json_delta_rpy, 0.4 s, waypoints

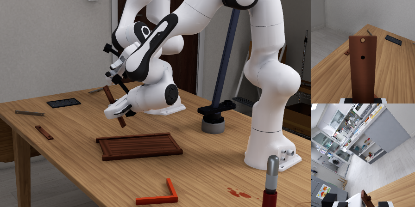R 457 -87 308, 94 29 -15, 9 -65 -75, 34. L 487 -6 201, 27 -91 -33, -91 -35 23, 20. Camera 1359 1529 774, -54 -78 -31, -83 56 2

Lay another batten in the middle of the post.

{"right": {"position": {"x": 21.1, "y": -29.1, "z": 48.4}, "rotation": {"roll": 21.8, "pitch": 17.6, "yaw": -3.3}}, "left": {"position": {"x": -7.1, "y": -10.3, "z": -24.4}, "rotation": {"roll": 15.7, "pitch": -3.3, "yaw": -4.9}, "grip": 0.00}}
